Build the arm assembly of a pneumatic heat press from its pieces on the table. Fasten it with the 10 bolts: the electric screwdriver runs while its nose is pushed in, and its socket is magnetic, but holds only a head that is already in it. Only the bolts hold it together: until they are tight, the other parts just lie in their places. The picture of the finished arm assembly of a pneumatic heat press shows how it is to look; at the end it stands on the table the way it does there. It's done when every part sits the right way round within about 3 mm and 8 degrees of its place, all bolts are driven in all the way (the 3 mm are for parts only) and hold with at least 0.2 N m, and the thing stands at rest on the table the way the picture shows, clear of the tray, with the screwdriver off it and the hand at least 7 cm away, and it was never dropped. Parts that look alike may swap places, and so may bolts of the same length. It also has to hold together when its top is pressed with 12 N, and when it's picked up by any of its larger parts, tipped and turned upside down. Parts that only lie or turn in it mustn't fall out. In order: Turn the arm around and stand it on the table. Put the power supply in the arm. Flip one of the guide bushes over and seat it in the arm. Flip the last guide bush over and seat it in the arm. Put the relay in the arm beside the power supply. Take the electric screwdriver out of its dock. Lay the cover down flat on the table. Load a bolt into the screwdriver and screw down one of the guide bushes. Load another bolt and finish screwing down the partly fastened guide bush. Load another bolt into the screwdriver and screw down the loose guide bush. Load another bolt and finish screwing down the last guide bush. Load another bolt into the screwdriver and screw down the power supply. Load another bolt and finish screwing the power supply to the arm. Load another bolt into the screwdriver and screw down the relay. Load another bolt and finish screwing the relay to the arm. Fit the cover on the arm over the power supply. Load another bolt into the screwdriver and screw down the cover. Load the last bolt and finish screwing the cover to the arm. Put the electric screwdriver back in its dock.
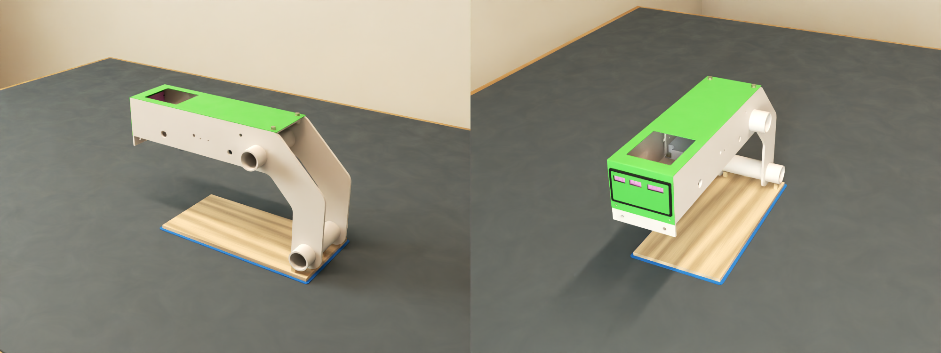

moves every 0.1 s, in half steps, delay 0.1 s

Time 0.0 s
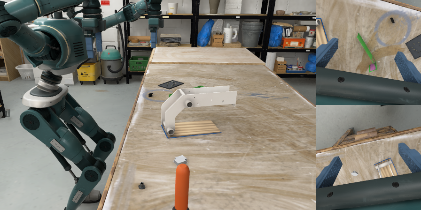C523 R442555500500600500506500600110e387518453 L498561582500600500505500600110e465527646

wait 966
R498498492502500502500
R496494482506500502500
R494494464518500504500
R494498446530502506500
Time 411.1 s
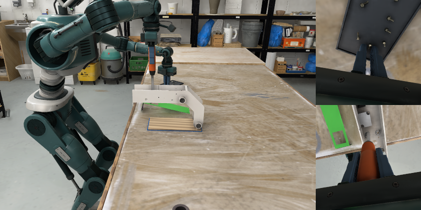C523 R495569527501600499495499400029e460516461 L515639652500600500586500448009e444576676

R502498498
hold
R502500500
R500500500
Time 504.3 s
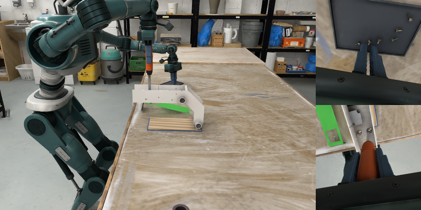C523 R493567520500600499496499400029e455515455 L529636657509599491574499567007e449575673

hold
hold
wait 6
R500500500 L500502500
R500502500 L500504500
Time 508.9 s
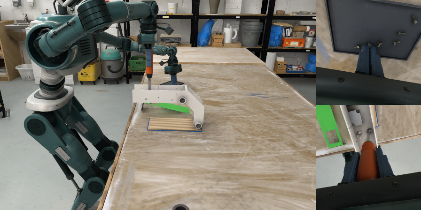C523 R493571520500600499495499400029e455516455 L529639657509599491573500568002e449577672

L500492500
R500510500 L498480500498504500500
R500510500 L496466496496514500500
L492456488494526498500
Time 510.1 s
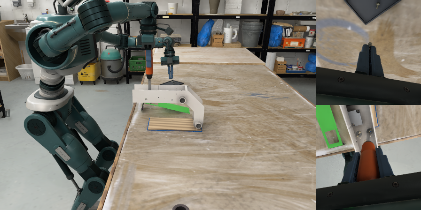C523 R493571520500600499495499400029e456516455 L521620636506593465598488486002e445573676

R500512500 L483480436484564476500
L481480438484562474500
L481480436484560472500
R502512500 L483482438484560470500
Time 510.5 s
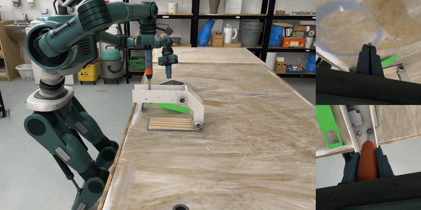C523 R492571520500600499495499400029e456516455 L516616622505588452578467447002e444574676

L485482438484560468500
L485480438482558466500
L483482438482556464500
L485484438482554460500
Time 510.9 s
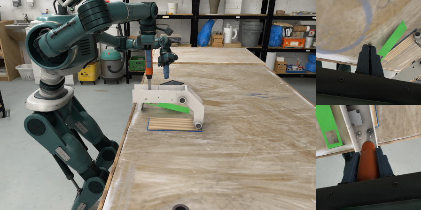C523 R492572520500600499495499400029e456516455 L512612609503580440538444427002e444577675

L485484438482554458500
L485486436482554458500
L485484436482552456500
L485484438482548454500
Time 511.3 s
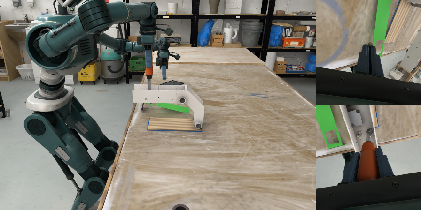C523 R492572520500600499495499400029e456517455 L508608596501571430489430429002e444581672

L483484438481546452500
R500510500500500498500 L483484438481546452500
L483484438481544450500
L485486438481542448500
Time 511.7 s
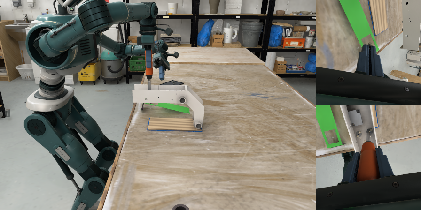C523 R492572520501600499496499400029e456517455 L504605583500560420443434450002e445587669

L485488438481540446500
L487488438481538444500
L487488438481536444500
L487488436479534442500
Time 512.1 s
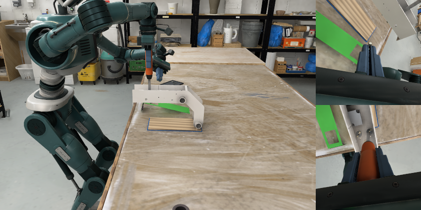C523 R492572520501600499495499400029e456516455 L501603570498549413411459479002e445593663

L489490440481530446500
L493490446483526450500
L494492460486520462500
L496496474490512474500
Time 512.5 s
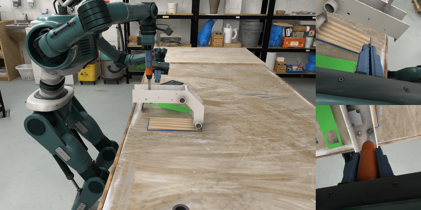C523 R492572520501600499495499400029e456516455 L500601559496538408400492501002e446599656

L498498486494506484500
hold
L500500498
hold
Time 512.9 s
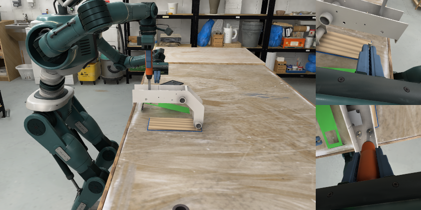C523 R492572520501600499495499400029e456516455 L499601557497536407400500504002e446600654

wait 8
R502506500
R504502498
R504490498
R504474500
R504452502500500498500
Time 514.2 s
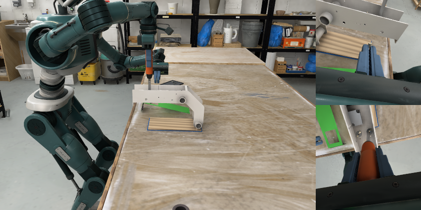C523 R493570520500600499495499400029e455516455 L499601557497536407400499503002e446600655

R504430504
R504424514500500502500
R508422530
R509432554e513462556
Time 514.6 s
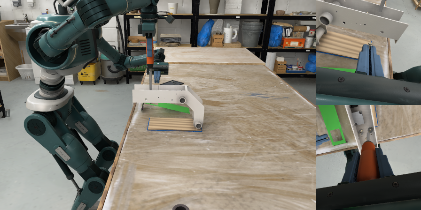C523 R494556522500600499495499400029e455510460 L499601557497536407400500503002e446600655

R509446576
R511468592 L500500500
R515488600500500498500
R515508596
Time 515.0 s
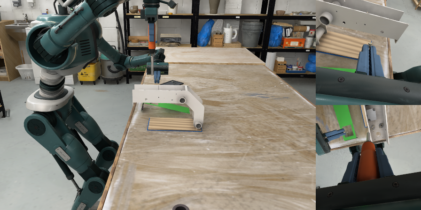C523 R496547538500600499495499400029e461504477 L499601557497536407400500503002e446600654

R515522584
R511534564
R506540542
R502534524
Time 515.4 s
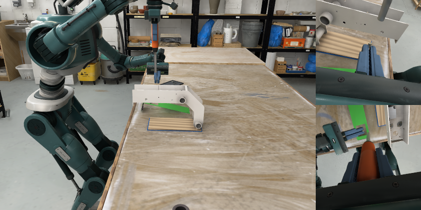C523 R499552555500600499495499400029e466506489 L500601557497536407400500503002e446600654

R500522510
R500510502
hold
hold
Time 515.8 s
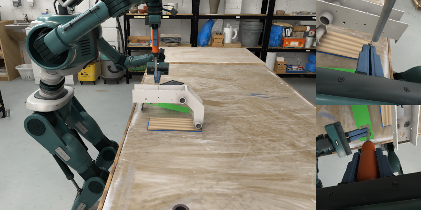C523 R499556557501600499495499400029e466507489 L500601557497536407400500503002e446600654

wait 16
R500500500
R502504498
R506508498
R506510498
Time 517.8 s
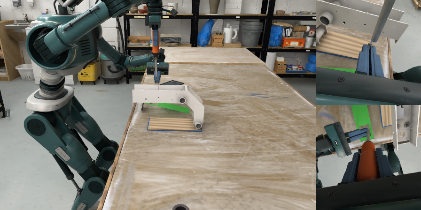C523 R499557556501600499495499400029e467508489 L499601557497536407400500503002e446600654

R506510500500494500500e500500502
R502506502500480500500
R500502502500464500500
R498502502500450500500 L500498500
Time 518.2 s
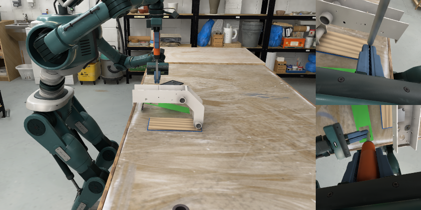C523 R500559557501600499505499400029e467509489 L500601557497536407400499503002e446600654

R500500500500440500500
R500500498500436500500
R500502498500436500500
R502502498500438500500
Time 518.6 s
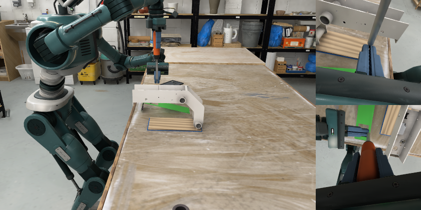C523 R500559557501600499547499412029e469512489 L500601557497536407400499503002e446600654

R502502500500438500500
R500502502500436500500
R500502502500436498500
R498502502500436498500
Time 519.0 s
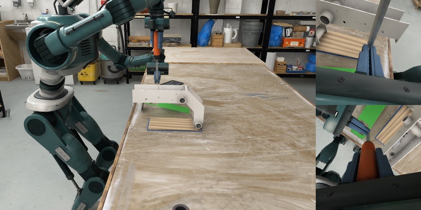C523 R500559557501600499581499442029e470515489 L500601557497536407400499503002e446600654

R498502500500436500500
R498502500500436500500
R500502500500442500500
R500500500500454500500e500502498
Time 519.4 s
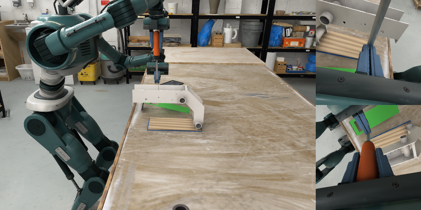C523 R500560557501600499599498484029e471517489 L500601557497536407400500503001e446600654

R500500500500468500500
R500500500500484500500
hold
hold
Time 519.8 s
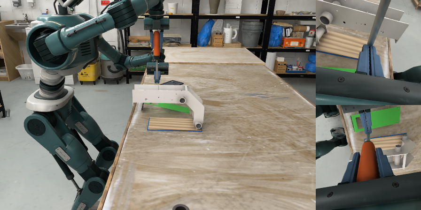C523 R500560557501600500600499504029e471517489 L500601557497536407400500503001e446600654

hold
hold
hold
hold
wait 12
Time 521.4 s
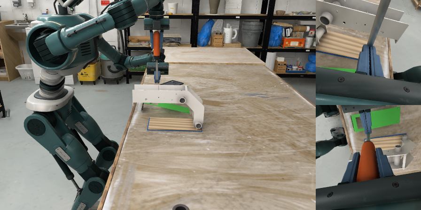C523 R500560557501600500600499504029e471517489 L500601557497536407400500503001e446600654

hold
hold
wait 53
L500500500500500500514
L500500500500500500508
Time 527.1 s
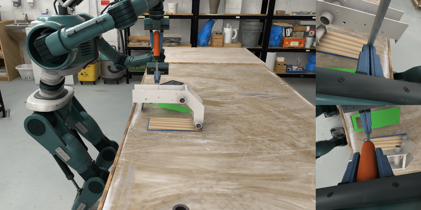C523 R500560557501600500600499504029e471517489 L500601557497536407400500503002e446600654

hold
hold
R500496500
R500490500500502500500
R500482498500506500500
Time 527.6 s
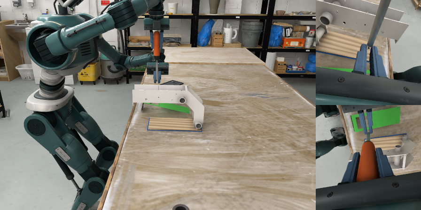C523 R500559557501600500600499503029e471517489 L500601557497536407400500503008e446600654

R502470492500518500500 L500502506
R506460486500530500500 L500502516500500502500
R510456476502546500500 L502504530502498506500
R512458466500558500500 L504506542506494514500
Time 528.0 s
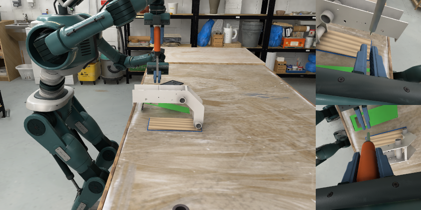C523 R502552554501600500598499482029e469513488 L500601560496536407400498503008e445600656

R514464454500566500500 L507508554510488528500
R517472448500570500500 L509510560516482540500
R519480442500570502500 L511510560519476550500
R521484440500570502500 L511510558521472554500
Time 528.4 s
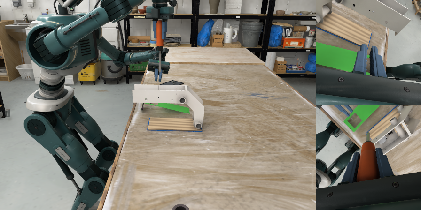C523 R505546543500600500578499437029e466510482 L501603572497545411405471489008e443594663

R523494440500570500500 L513510558521468556500
R521500440500570500500e482492464 L513512558521466556500
R519506442500570500500 L515514558521464554500
R519512448500568500500 L515514560521462552500
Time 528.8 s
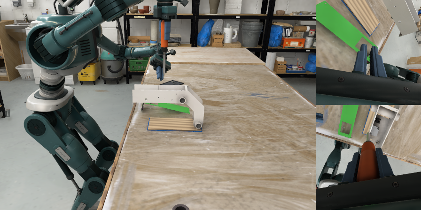C523 R509546531500600500537500407029e463509474 L504605585497557418429441461008e444587669

R514526456498562502500 L517514562521460552500
R510538466498552502500 L519514560521458552500
R506554480500536500500 L519514558521456548500
R502564488500522500500 L519512558524454546500
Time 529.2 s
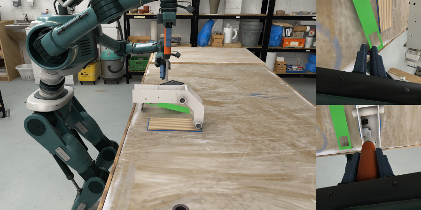C523 R512554523499600500499500400029e462512469 L508608597498568427471430435008e444581673

R498562496 L519510556522452544500
R498552500500502500500 L521512556522450544500
R498536502 L519516556522450542500
R500522500 L517516556522448540500
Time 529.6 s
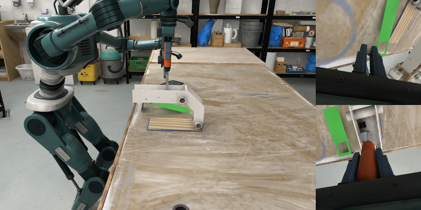C523 R512566523499600500495500400029e463516466 L512610609498578438518439423008e446576674

R500510500 L517516560522446538500
L519514560522444534500
L519514558522444532500
L519514558522442530500
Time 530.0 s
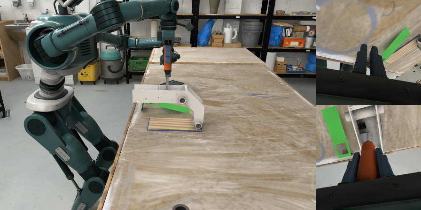C523 R512567523499600500495500400029e463517466 L516613621499587450562462432008e447573675

L517516558522440528500
L517516558522440526500
L517518558520440524500
L517518558520438522500
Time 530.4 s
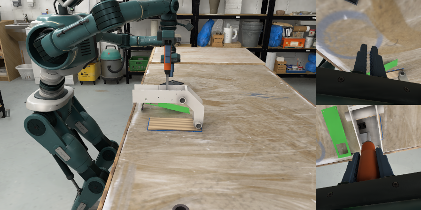C523 R512567523499600500495500400029e463517466 L521617633500593464591485462008e449571675

L517520558522436520500
L519518556522436518500
L517520556520436514500
L517522558520436512500
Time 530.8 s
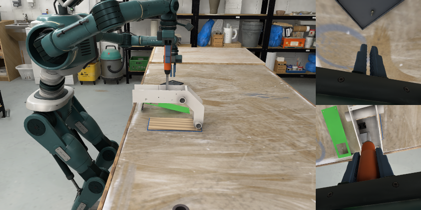C523 R512567523499600500495500400029e463517466 L525621645501598478600501507008e451570673

L517524556520436510500
L517528552520436508500
L516536546520440504500
L514538536518448502500
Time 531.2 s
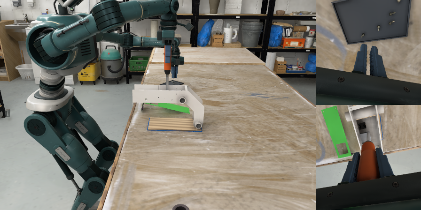C523 R512567523499600500495500400029e463517466 L529628657501600493586503551008e453570671

L510538524512462502500
L506536514508476502500
L502528506504488500500
L500518500
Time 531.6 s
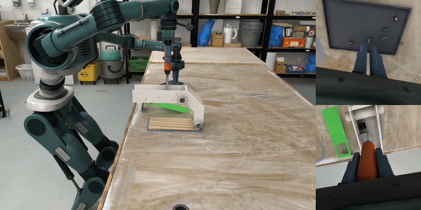C523 R512567523499600500495500400029e463517466 L531635661500600500573500568008e455573668

L500508500
hold
hold
hold
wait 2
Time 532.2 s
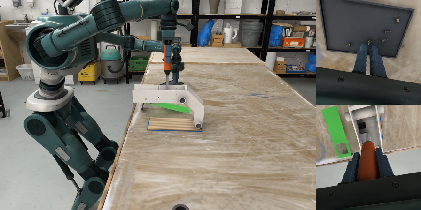C523 R512567523499600500495500400029e463517466 L531636661501600500573499568008e455573668

hold
hold
hold
hold
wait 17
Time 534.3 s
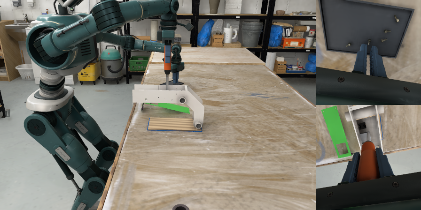C523 R512567523499600500495500400029e463517466 L531636661501600500573499568008e455573668

hold
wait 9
R500500498 L500502500
R500502498 L498504500
R500504500 L498508498
